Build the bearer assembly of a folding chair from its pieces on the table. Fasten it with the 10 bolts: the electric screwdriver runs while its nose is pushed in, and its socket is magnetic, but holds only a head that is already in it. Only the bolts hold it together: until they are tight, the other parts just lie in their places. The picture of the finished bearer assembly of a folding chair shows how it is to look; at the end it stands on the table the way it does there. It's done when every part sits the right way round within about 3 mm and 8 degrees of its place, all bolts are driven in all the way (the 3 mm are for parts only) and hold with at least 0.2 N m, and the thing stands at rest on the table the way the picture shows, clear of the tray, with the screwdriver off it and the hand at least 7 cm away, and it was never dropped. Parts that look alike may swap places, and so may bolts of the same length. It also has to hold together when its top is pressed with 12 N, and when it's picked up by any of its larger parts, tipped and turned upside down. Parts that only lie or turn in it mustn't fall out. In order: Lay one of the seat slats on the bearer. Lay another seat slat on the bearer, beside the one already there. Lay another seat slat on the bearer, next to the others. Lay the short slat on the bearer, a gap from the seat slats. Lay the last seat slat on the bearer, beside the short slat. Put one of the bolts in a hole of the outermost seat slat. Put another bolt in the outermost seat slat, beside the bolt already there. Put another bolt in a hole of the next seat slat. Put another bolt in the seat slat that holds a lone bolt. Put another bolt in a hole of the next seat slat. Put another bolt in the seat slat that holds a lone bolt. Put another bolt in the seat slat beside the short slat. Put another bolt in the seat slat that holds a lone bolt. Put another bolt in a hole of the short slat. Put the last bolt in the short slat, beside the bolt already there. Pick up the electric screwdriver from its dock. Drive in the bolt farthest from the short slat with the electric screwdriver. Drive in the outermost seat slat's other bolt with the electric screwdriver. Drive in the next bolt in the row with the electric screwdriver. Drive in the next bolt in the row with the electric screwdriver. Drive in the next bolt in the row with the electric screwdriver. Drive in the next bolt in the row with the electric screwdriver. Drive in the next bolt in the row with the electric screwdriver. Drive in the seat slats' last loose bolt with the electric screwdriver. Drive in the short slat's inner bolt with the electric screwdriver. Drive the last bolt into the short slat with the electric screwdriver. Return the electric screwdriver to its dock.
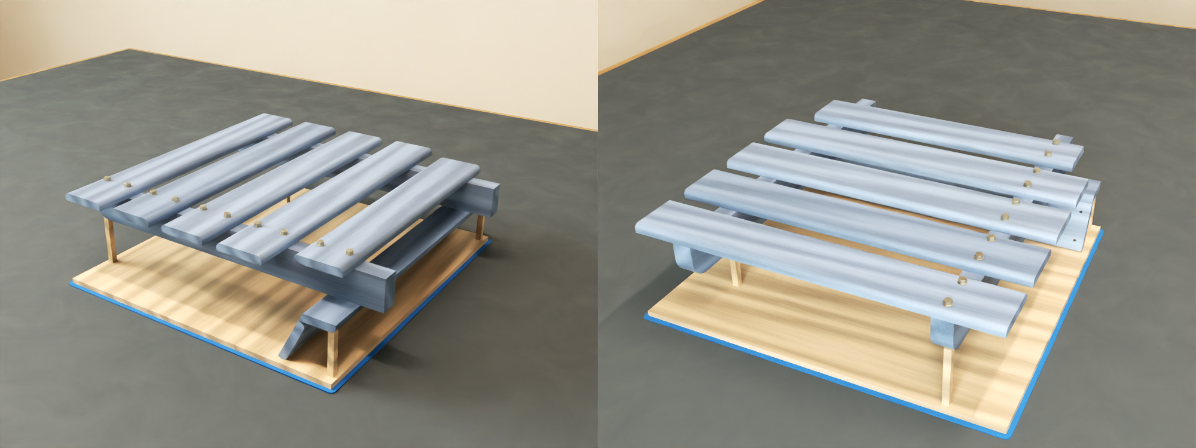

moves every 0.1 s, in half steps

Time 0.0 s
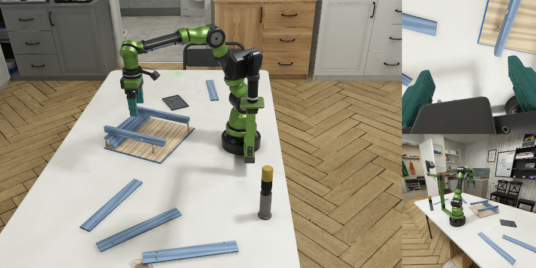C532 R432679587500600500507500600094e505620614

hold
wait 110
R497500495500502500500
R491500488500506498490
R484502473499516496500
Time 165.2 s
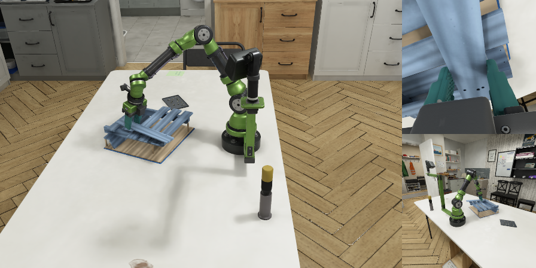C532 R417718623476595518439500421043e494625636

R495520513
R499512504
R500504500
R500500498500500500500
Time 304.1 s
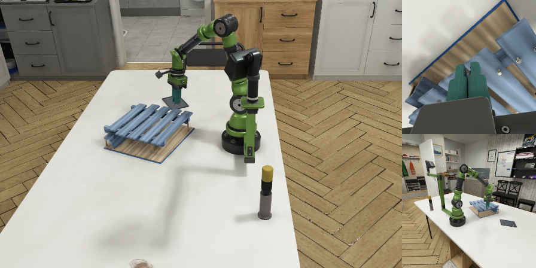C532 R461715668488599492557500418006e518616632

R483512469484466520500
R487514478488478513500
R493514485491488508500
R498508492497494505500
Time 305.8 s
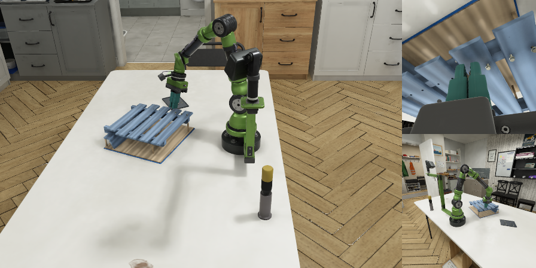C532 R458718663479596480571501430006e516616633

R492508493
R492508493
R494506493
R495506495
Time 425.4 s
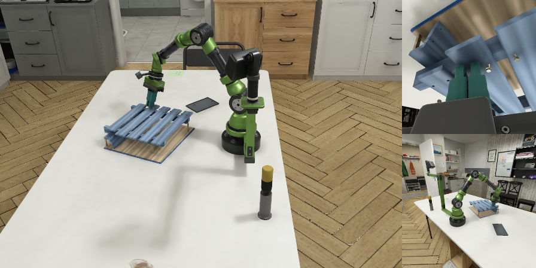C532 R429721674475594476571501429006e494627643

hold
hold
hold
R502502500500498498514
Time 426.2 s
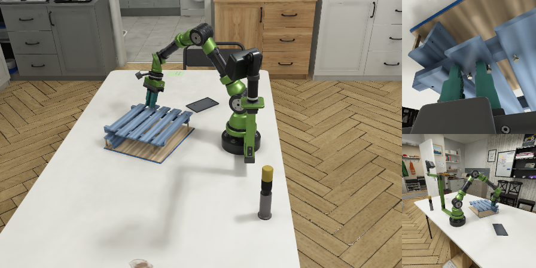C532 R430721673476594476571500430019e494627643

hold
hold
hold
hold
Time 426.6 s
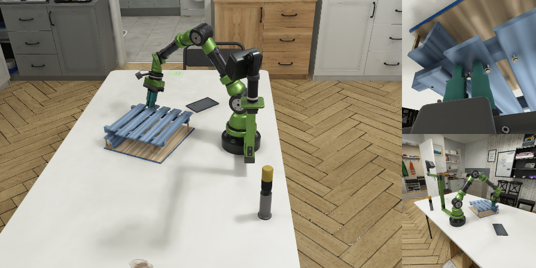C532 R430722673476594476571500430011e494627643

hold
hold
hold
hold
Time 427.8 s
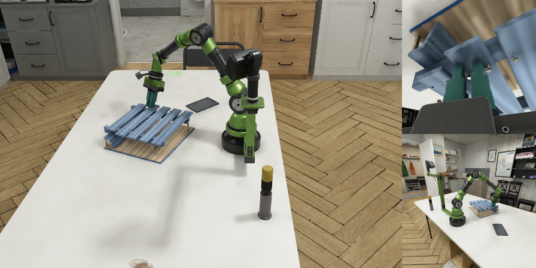C532 R430722673476594476571500430011e494627643

hold
hold
hold
hold
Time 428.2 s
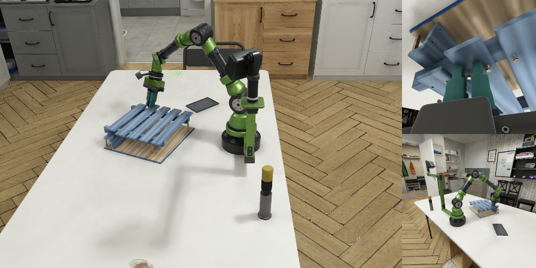C532 R430722673476594476571500430011e494627643

hold
hold
hold
hold
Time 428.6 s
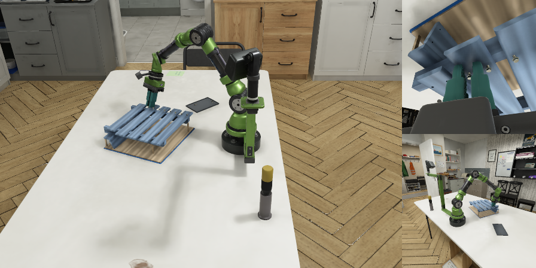C532 R430722673476594476571500430011e494627643

hold
R500498500
R500494500
R502486502502500500500
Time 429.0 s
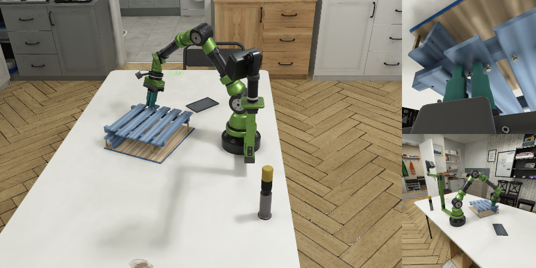C532 R430721673476594476571500430011e494627643

R511478506505502495500
R527472511512502487500
R546472517520502479500
R566478523529502471503
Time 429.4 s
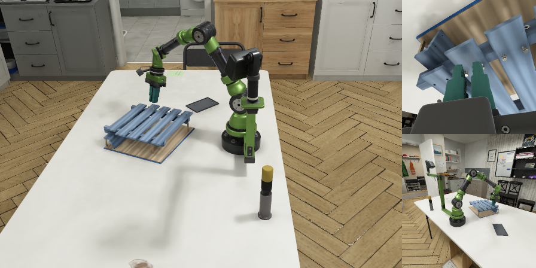C532 R436716676484597485570500429011e497624639

R583490534533504464500
R591500542535504462500
R592510550535504462500
R592516558533506462503
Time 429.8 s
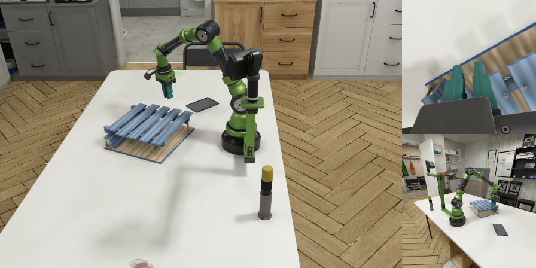C532 R454715684510599510568500427014e500622633

R589522565530506467496
R584528568525504472500
R573530573519504475500
R561532577516506480506
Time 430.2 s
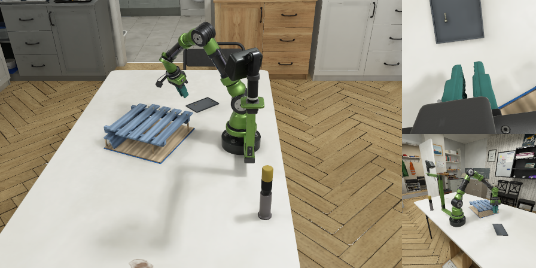C532 R470720697529592526566500425014e494625634

R549538578511506485500
R542546575508504490500
R532548567507504494500
R523544552
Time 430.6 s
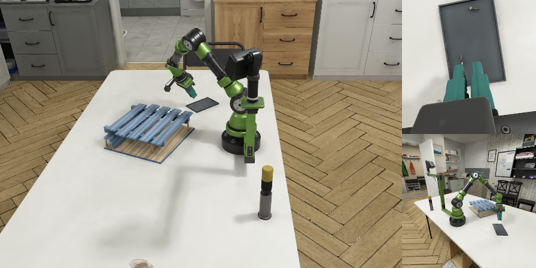C532 R480729713539587531563500422010e485633642

R513534532
R506524517500500500500
R500512508
hold
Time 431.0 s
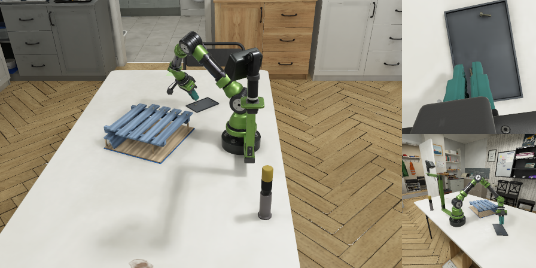C532 R483736720540586532562500422010e482637646

hold
hold
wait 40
R500500500502500498500
R502504500505500495500
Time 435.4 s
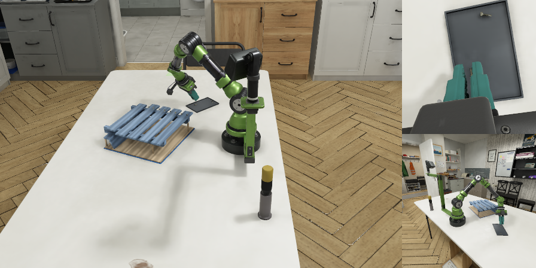C532 R483736720540586532562500422010e482637646

R502508502508500490500
R500514502514500481500e464530485
R498518500519498475500
R500520500519498475500
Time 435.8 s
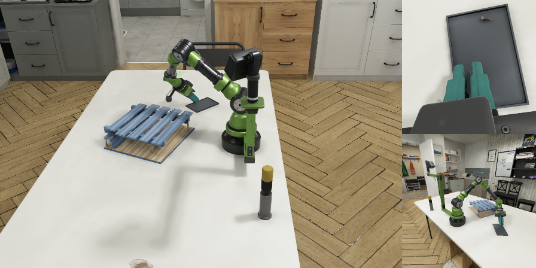C532 R483739720552574542563500422010e475643642

R502518502516500480500
R500516500512500487500
R500512500
R500508500
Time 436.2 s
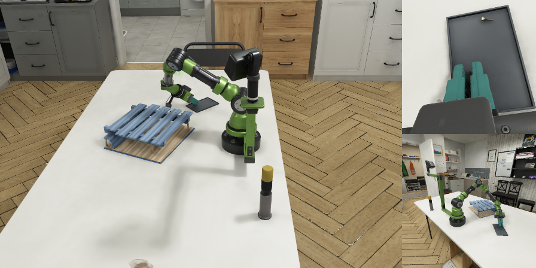C532 R483742720558567547563501422010e468651639

R500504500500500498500
hold
hold
hold
R500500500500500502490
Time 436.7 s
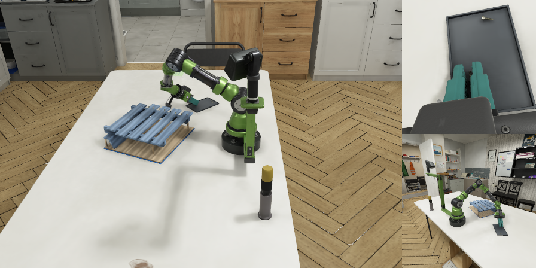C532 R483742720558567547563500422010e468652639

hold
R500500500500500500500
hold
hold
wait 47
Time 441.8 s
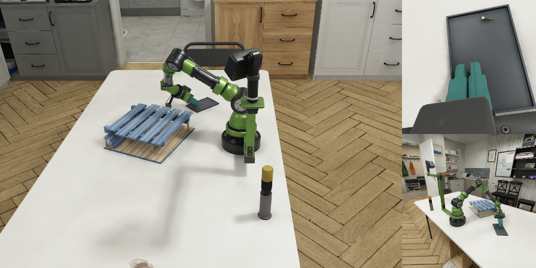C532 R483742720558567547563500422006e468652639

R500494498
R497486496498498502500
R483470489491496508500
R468454482487492515500
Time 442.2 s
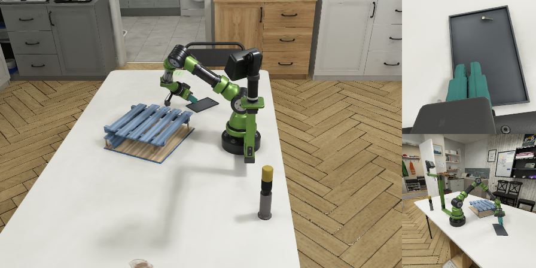C532 R480737719554571546565500424006e471648638

R449446470480488523500
R432446457472484531500
R420448449466484534500
R413454445464482534500
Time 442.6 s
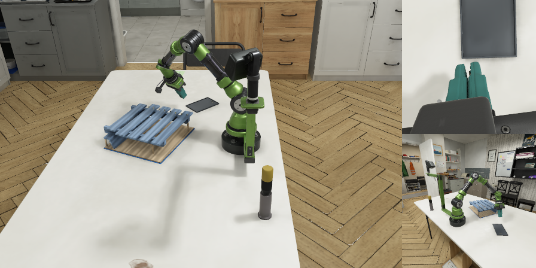C532 R465726709531589533573500432006e484633638

R408460444462480533500
R406464444460480533500
R406468442458480531500
R405472438457480529500
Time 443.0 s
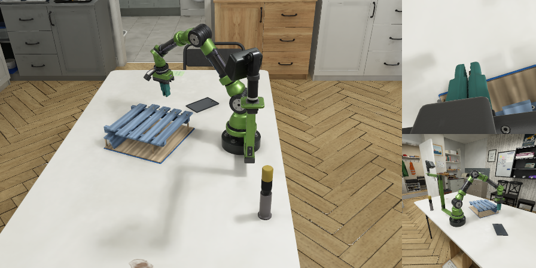C532 R445718697506600508583500444006e492628642

R405478436457482529500
R407484436459482527500
R419496444462484522500
R435508454469486517500
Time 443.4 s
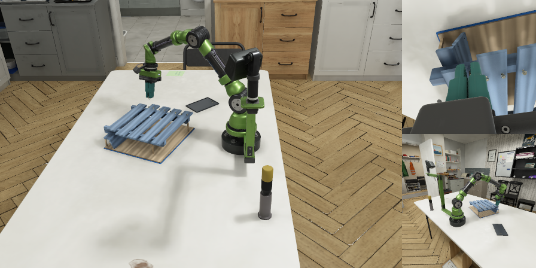C532 R427715684489597479589500455006e490632648

R457516470478492511500
R476516483487496507500
R490510492
R497504496
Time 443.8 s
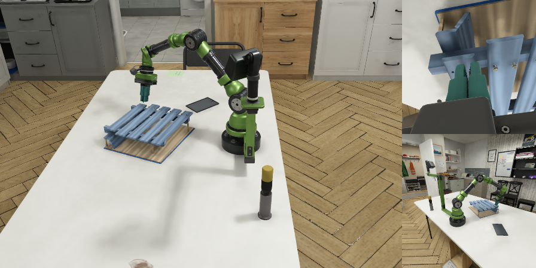C532 R422718680486594470591501458006e487635652

hold
hold
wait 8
R500502498
R499506494
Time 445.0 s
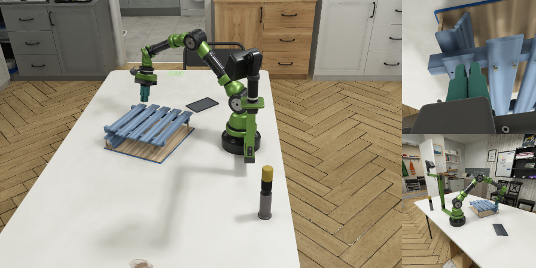C532 R422718680486594471591500458006e487635652

R496508493
R494508491
R496508493
R497508495
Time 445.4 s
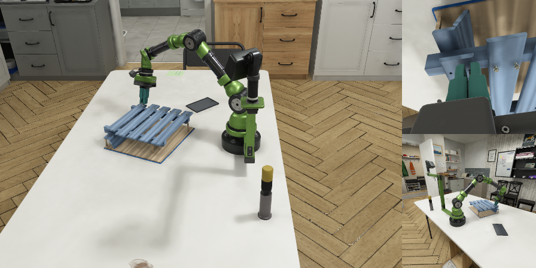C532 R421720678486595471591500458006e486636651

R497506496
R500506498
hold
R500502498
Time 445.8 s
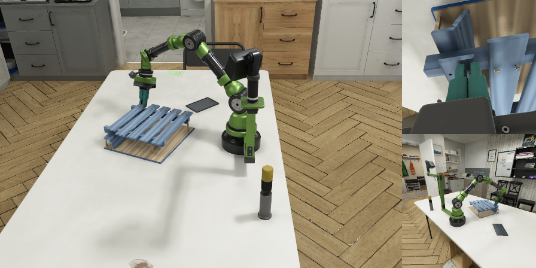C532 R421721678486594470591500458006e486636651

hold
R500502498
R500502498
hold
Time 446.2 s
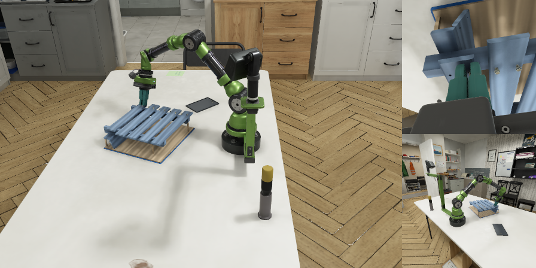C532 R421721678486595471591501458006e486636651

R498502500
R498502502
hold
hold
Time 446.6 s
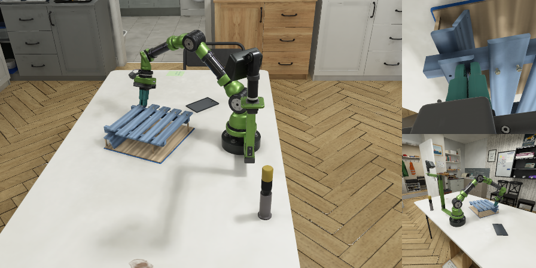C532 R421722678486594470591500458006e486636651

hold
hold
hold
R500502500500500500514
R500502500500500500505
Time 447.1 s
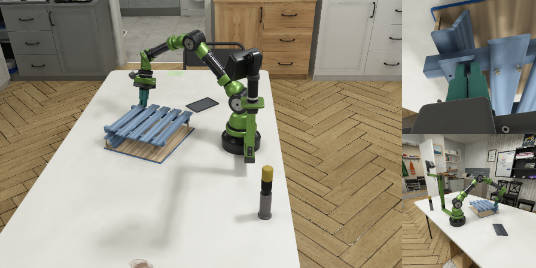C532 R421722678486594470591500458006e486636651

hold
hold
hold
hold
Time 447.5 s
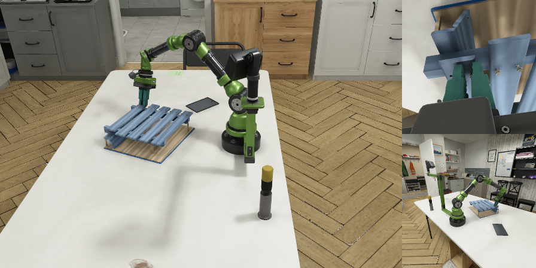C532 R421722678486594470591500458011e486636651

hold
hold
hold
hold
hold
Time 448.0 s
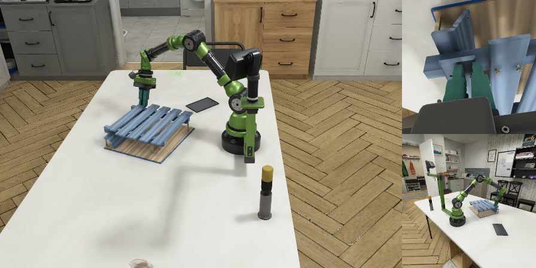C532 R421722678486594470591500458011e486636651

hold
hold
hold
hold
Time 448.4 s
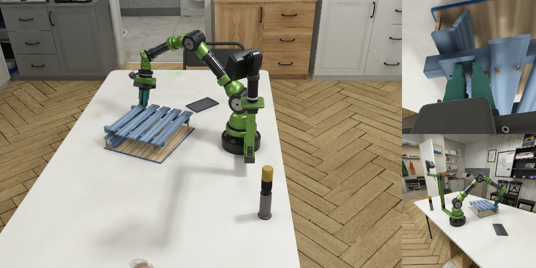C532 R421722678486594470591500458011e486636651

hold
hold
hold
hold
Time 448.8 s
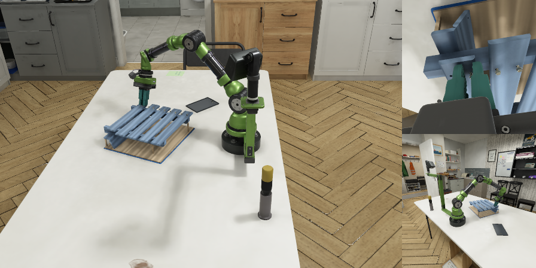C532 R421722678486594470591500458011e486636651

hold
hold
hold
hold
hold
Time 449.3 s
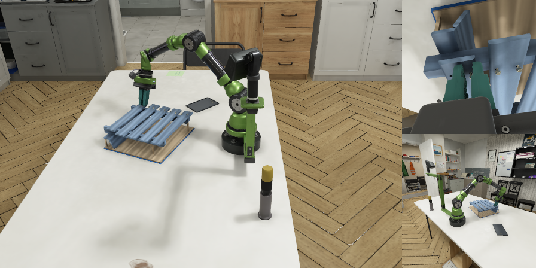C532 R421722678486594470591500458011e486636651

hold
hold
hold
hold
hold
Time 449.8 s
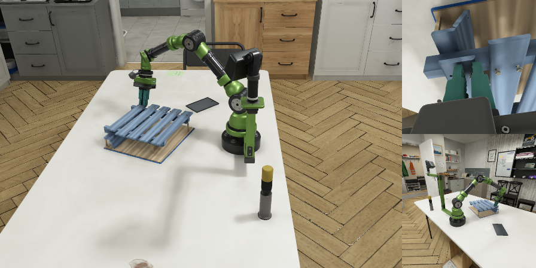C532 R421722678486594470591500458011e486636651

hold
hold
hold
hold
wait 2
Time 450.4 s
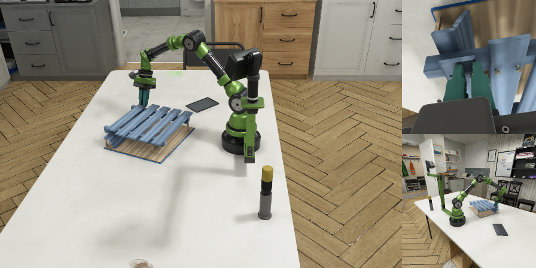C532 R421722678486594470591500458011e486636651

hold
hold
hold
hold
hold
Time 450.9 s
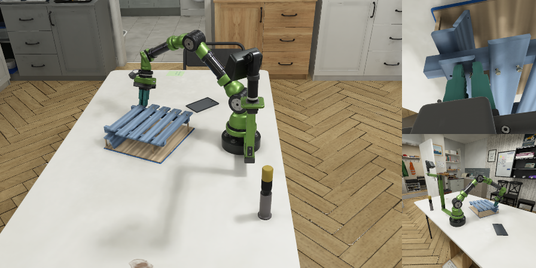C532 R421722678486594470591500458011e486636651

hold
hold
hold
hold
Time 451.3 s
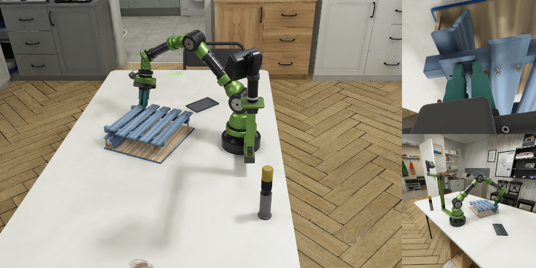C532 R421722678486594470591500458011e486636651

hold
hold
hold
hold
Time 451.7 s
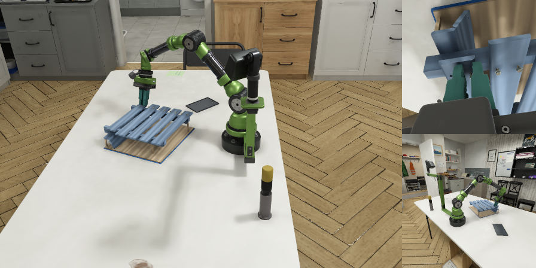C532 R421722678486594470591500458011e486636651

hold
hold
hold
hold
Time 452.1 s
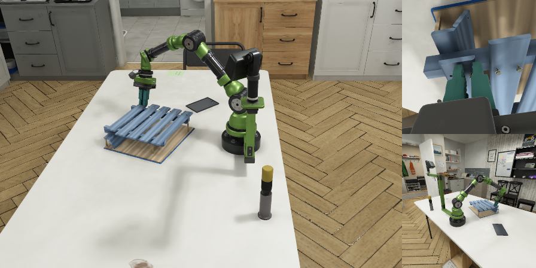C532 R421722678486594470591500458011e486636651

hold
hold
hold
hold
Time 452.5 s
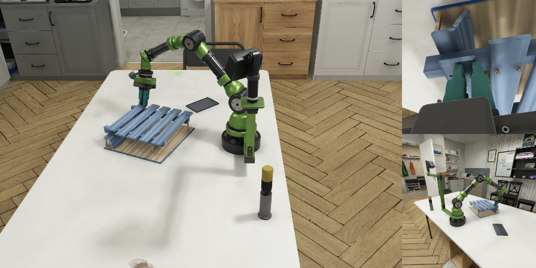C532 R421722678486594470591500458011e486636651

hold
hold
hold
hold
hold
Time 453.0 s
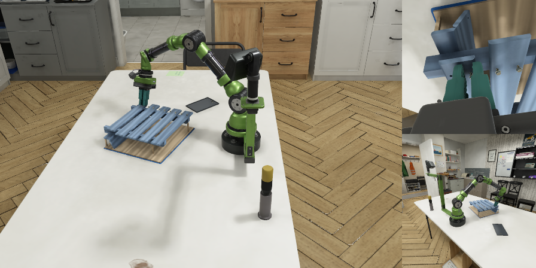C532 R421722678486594470591500458011e486636651

hold
hold
hold
hold
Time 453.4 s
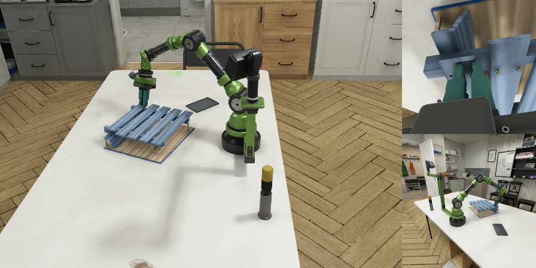C532 R421722678486594470591500458011e486636651

hold
hold
hold
hold
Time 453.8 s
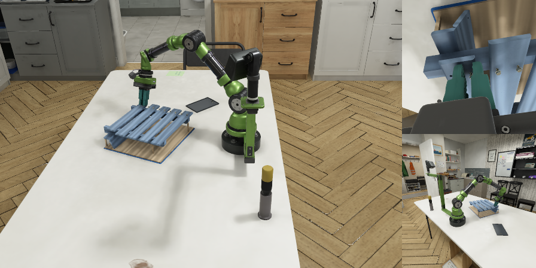C532 R421722678486594470591500458011e486636651

hold
hold
hold
hold
R500498500
